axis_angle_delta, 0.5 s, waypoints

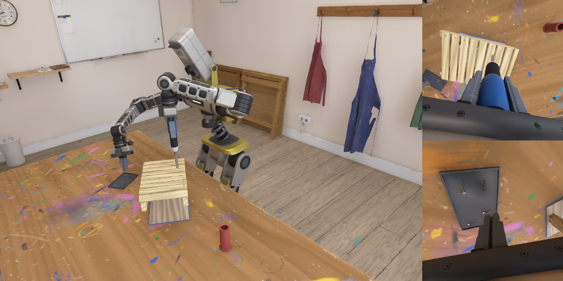R 491 -172 70, 14 39 -91, -68 70 19, 3. L 421 256 389, 0 0 -100, 53 85 0, 36. Base. Camera 992 1244 868, -55 -72 -42, -77 63 -6

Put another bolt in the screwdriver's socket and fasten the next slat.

right position: -1.5 4.7 2.3; rotation: 0.77 -0.55 0.33 35.8; gripper: 0.5
left position: 1.7 -11.3 1.7; rotation: -0.01 0.54 -0.84 0.1; gripper: 2.6
base: 0.0 0.0 0.0
